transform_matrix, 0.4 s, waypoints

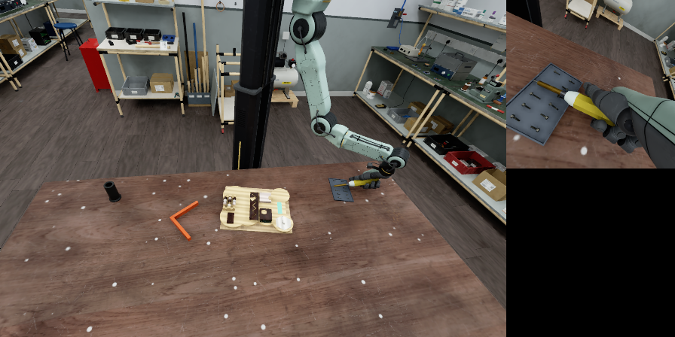R 569 -82 767, 10 -40 -91, -31 86 -41, 0, tips 80 115 95, 29 41 86, 7 39 70, -16 37 60. Base. Camera 347 -1039 1592, -28 68 -68, 89 45 9
matrix: -0.947 -0.306 0.097 0.569 -0.318 0.860 -0.398 -0.082 0.038 -0.408 -0.912 0.767; gripper: 0.000; thumb: 0.080 0.115 0.095; index: 0.029 0.041 0.086; middle: 0.007 0.039 0.070; ring: -0.016 0.037 0.060
base: 0.000 0.000 0.000

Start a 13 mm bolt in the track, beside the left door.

matrix: -0.946 -0.309 0.098 0.585 -0.322 0.860 -0.397 -0.076 0.038 -0.407 -0.913 0.781; thumb: 0.079 0.114 0.096; index: 0.029 0.041 0.083; middle: 0.006 0.042 0.068; ring: -0.016 0.042 0.058
